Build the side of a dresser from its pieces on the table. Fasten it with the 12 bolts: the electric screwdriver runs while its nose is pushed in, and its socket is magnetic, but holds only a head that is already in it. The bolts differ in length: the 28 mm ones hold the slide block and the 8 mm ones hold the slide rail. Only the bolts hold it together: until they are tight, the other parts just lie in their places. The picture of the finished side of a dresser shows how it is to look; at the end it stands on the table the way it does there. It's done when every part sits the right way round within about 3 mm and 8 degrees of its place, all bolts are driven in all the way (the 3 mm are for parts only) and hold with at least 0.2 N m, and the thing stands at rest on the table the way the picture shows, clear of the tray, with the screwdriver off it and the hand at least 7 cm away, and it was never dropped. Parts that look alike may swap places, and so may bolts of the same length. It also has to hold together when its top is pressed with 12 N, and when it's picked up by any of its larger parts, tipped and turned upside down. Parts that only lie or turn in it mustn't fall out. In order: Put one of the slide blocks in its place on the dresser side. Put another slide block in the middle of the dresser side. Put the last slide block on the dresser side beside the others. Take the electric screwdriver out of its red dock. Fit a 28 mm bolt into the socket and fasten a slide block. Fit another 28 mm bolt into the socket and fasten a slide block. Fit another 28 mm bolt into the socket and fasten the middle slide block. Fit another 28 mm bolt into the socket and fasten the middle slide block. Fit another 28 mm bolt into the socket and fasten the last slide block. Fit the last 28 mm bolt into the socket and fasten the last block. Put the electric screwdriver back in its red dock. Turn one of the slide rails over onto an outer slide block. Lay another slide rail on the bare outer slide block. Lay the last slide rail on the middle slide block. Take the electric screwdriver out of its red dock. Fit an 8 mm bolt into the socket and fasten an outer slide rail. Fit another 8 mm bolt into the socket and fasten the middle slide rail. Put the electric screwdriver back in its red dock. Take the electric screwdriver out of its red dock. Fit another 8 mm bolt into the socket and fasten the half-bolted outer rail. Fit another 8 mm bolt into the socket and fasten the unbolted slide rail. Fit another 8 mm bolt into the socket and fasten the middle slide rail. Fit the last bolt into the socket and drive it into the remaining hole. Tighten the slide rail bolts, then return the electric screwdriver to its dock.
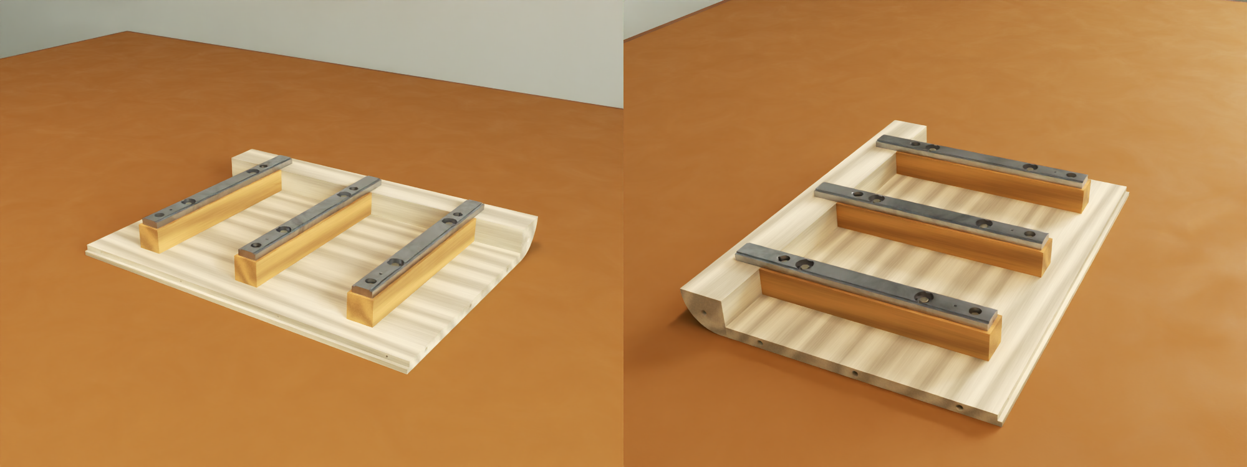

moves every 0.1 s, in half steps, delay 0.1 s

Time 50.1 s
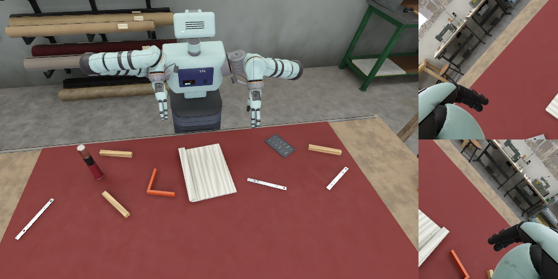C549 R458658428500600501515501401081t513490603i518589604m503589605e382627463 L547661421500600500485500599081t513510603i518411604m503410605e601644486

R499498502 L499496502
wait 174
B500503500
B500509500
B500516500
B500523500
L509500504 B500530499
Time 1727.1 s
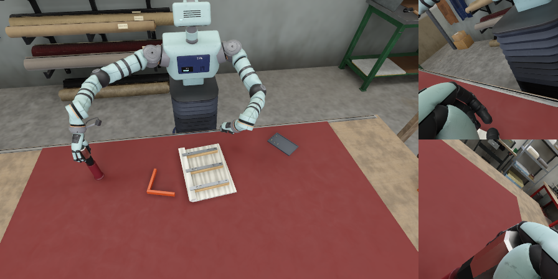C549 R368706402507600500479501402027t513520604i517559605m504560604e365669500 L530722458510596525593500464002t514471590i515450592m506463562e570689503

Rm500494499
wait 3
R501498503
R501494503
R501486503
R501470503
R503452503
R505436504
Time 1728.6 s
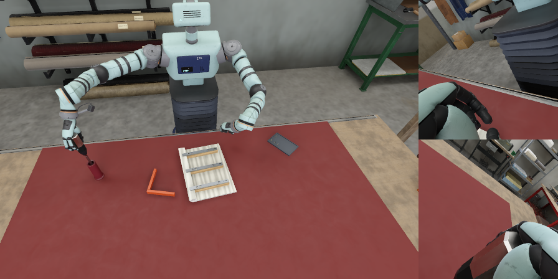C549 R368683402508600500479501402027t512520604i517559605m503559605e367660497 L529722457510596525593500464002t514471590i515450592m506463562e570689503

R504446506
R504464506
R503480503
R503490503
hold
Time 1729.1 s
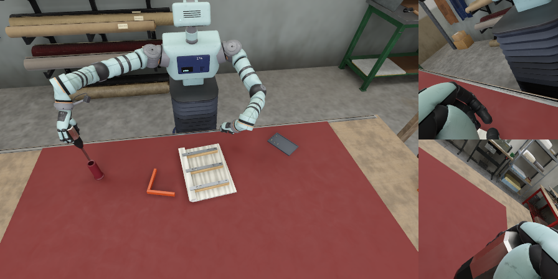C549 R368674402508600500479501402027t512520604i517559605m503559605e369656495 L529722457510596525593500464002t514471590i515450592m506463562e570689503

hold
hold
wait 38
B501503500
B503511500
B506522500
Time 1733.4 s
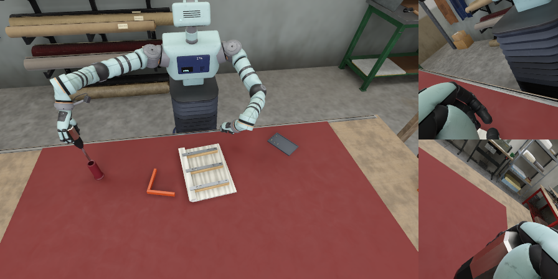C549 R369674402508600500479501402027t512520604i517559605m503559605e370656495 L530722457510596525593499464002t514471590i515450592m506463562e571689503

Rt503522493 B509533499
B511543499
B513551499
B515557499
B516560499
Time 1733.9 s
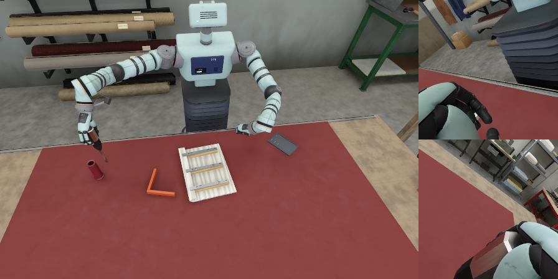C549 R395674400507600500479501402027t513520604i517559605m503559605e396656493 L556722454510596525593500464002t514471590i515450592m506463562e597689499

B516562500
B516562500
B516559499
B514553499
B512545500
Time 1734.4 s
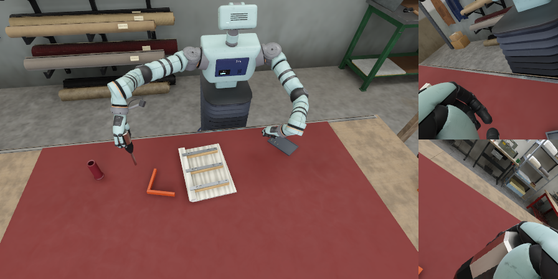C549 R426674396507600500478501402027t513520604i517559605m503559605e423656490 L587722451510596525593500463002t514471590i515450592m506463562e625689496

B510536500
B507526499
B504515499
hold
hold
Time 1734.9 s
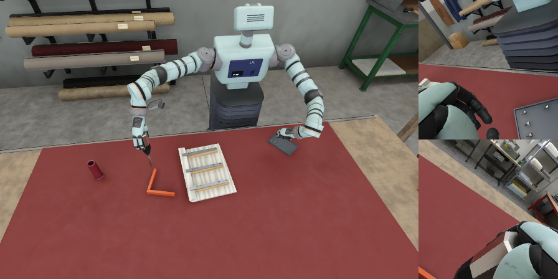C549 R441674395507600500478501402027t513520604i517559605m503559605e441656488 L602722449510596525593500463002t514471590i515450592m506463562e643689494

hold
hold
hold
hold
hold
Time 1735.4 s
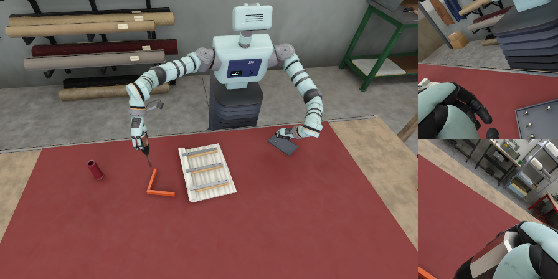C549 R440674395507600500478501402027t513520604i517559605m503559605e441656488 L601722449510596525593500463002t514471590i515450592m506463562e643689494

hold
hold
hold
hold
hold
hold
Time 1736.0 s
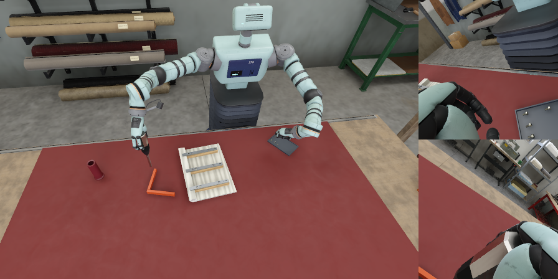C549 R440674395508600500478501402027t513520604i517559605m503559605e441656488 L601722449510596525593500463002t514471590i515450592m506463562e643689494

R506496505501502498500 L502502505
R515500505504504495500 L500514504
R528506506508508493500 L500528504
R547514508513512486500 L500542504
R559522511517516481500 L500544504
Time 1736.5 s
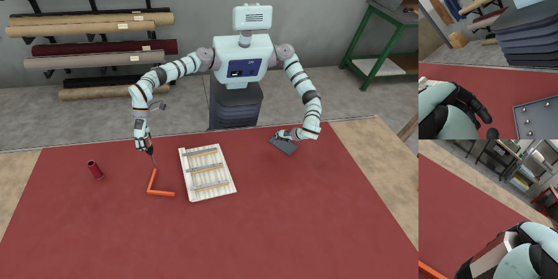C549 R444676395513599504474507404027t513520604i517559605m503559605e442656487 L601727449510596525593500463002t514471590i515450592m506463562e642691494

R560526512520520480500 L500532504500500500500
R560528514519520478500 L500514504
R556532517517520477500
R555534518517522477500m501494498 L500498504
R556532521517522477500
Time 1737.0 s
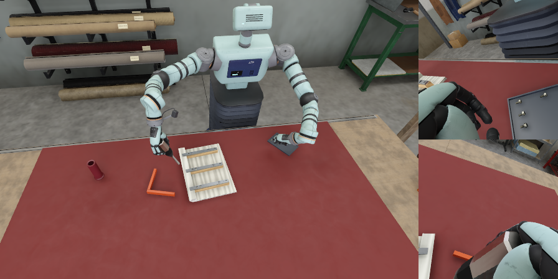C549 R461686398534593516460530413027t513520604i517559605m503559605e445659484 L601733449510596525593500463002t514471590i515450592m506463562e640696495

R557532524515522476500
R557530524515522476500
R557528525515524476500
R555524529513524475500
R551522532513524477500
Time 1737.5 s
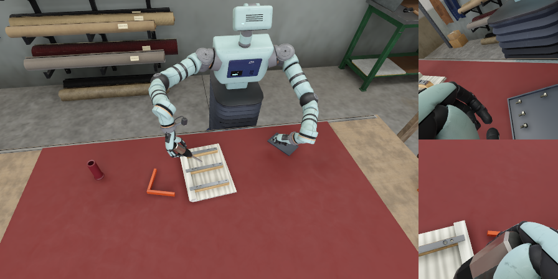C549 R477696404558580518452551429027t513520604i518559605m504559605e444663485 L601733449510596525593500463002t514471590i515450592m506463562e640696495

R551520532513524477500
R553520533511524476500
R556522536511526476500
R556524541511526476500
R556528541509526475500
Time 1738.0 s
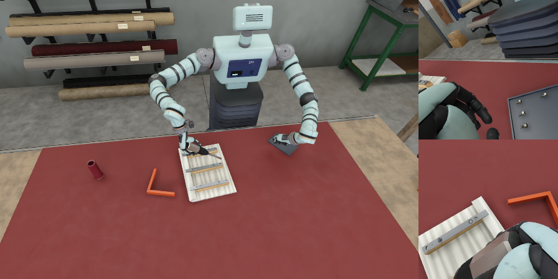C549 R493703412577563510450569447027t512520604i518559605m504559605e440667489 L601733449510596525593500463002t514471590i515450592m506463562e640696495

R556534541509526475500
R555542543508524477500
R556550541507524479500
R555554538507524479500
R549550533506520481500t504522493
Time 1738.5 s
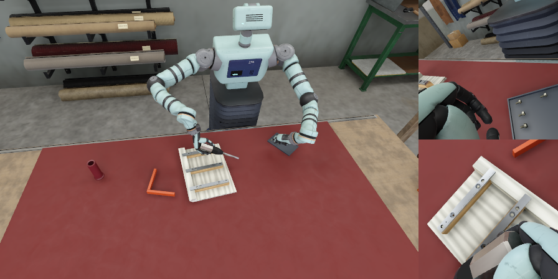C549 R511717423590544492456584467027t512520604i518559605m504559605e436675495 L601733449510596525593500463002t514471590i515450592m506463562e640696495

R533534524503514488500
R520518514501508492500
R508506506
R503498503
hold
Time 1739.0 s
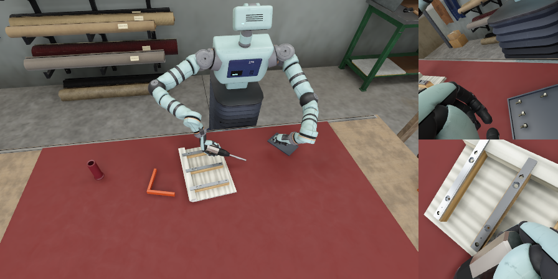C549 R515722426592537486460587471027t513520604i518560605m504559605e436679495 L601733449510596525593500463002t514471590i515450592m506463562e640696495

hold
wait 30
L500502509499500502500
L502510514501500503500
L504518520502500505500
L504526526503502508500
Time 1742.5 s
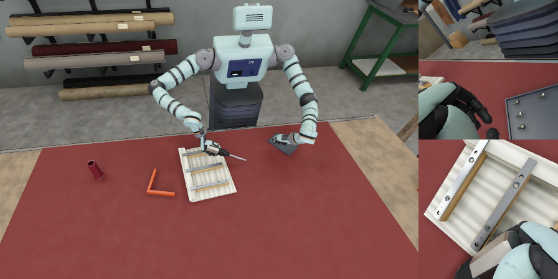C549 R515722426592538486460587471027t513520604i518560605m504559605e436679495 L601735451509596526593501463002t514471590i515450592m506463562e640697496

Rt504522493 L505532528503502508500
L505532528503500508500
L503528523502500505500
L502524516501500503500
L500518509
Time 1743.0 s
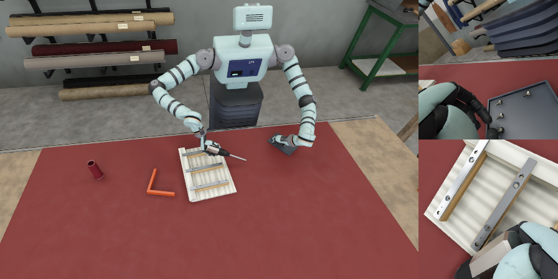C549 R516722426592538486460587471027t513520604i518560605m504559605e436679495 L601744457503596528592508463002t514471590i515450592m506463562e643704502

Ri499481494 L502514505
L501508503
L502504501
hold
hold
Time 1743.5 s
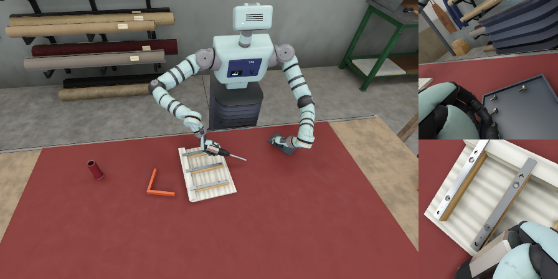C549 R516722426592538486460587471027t514520604i517560605m504559605e436679495 L602747457503596528592508463001t515470589i515450592m506463562e642706502

Lt499497502i500505500
hold
Lt499497501i500505500
Rt502521493 Lt499498501i501505500
Lt499498501
Lt499502500i500501499
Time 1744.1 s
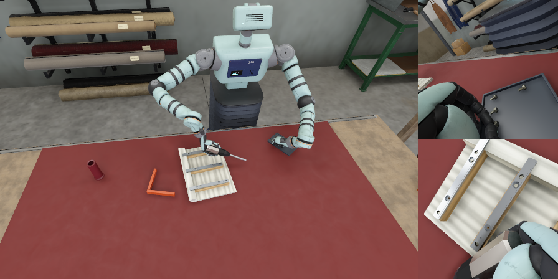C549 R516722426592538486460587471027t514520604i517560605m504559605e436680495 L602747457503596528592508463000t516467589i516455592m506463562e642706502

L502502505t499499499i500502498m500500499
L502500505t500497498i501504497m500500497
L503494503t500496498i501505497
L503490503m500500497
L500484504t501495498m500500497
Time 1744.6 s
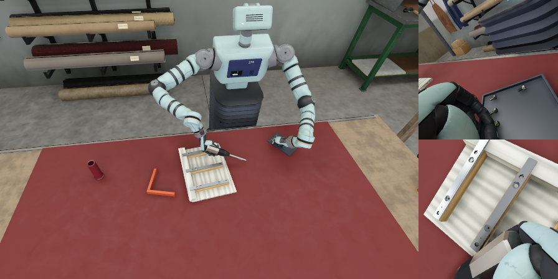C549 R515723426592538486460587471027t513520604i517560605m504559605e436679495 L602747457503596528592508463000t515467589i516456591m506463560e642706502

L500482504
L501484503m500500497
L501488503
L501492503m500500498
L501494503m500500498
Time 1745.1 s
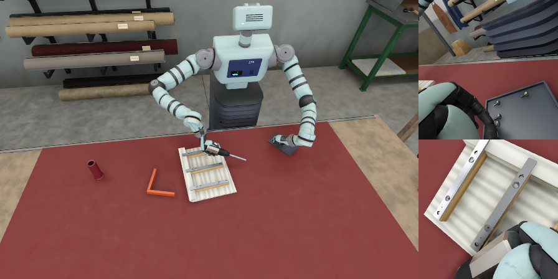C549 R515722426592538486460587471027t513520604i517560605m504559605e436679495 L602744458503596528592508463000t515467589i516456591m506463556e643704502

Lm500500498
L501496503499500502500
Lm500499499
hold
hold
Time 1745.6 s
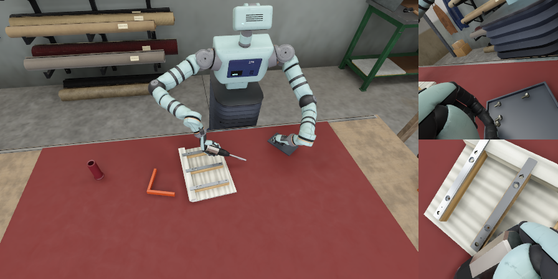C549 R516722426592538486460587471027t513520604i517560605m504559605e436679495 L602743458502596528592509463000t515467589i516456591m506462553e643704502

hold
hold
Rt502521494
hold
hold
Rm500494497
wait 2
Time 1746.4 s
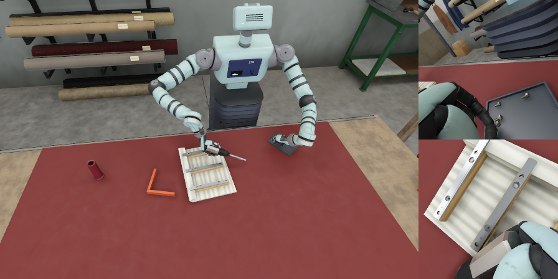C549 R516722426592538486460587471027t512520604i517560605m504559604e436679495 L602743458502596528592509463000t515467589i516456591m506462553e643704502

hold
L501498503500498500500
L498496499500494500500
L494496495500488500500i501505498e489508500
L492498488498478499500
L489498482499470497500
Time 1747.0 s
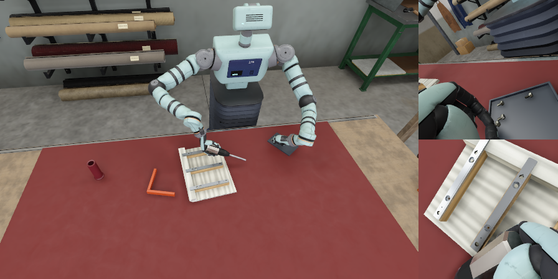C549 R516722426592538486460587471027t512520604i517560605m504559604e436679495 L601744456500596528595509469000t515467589i516456592m506462553e643706503

L483496479499466497500t501494497i501505497
L482498481498464499500
Rm500494498 L484498482498464499500
L485496480500464500500i501506497
L482496481500464500500
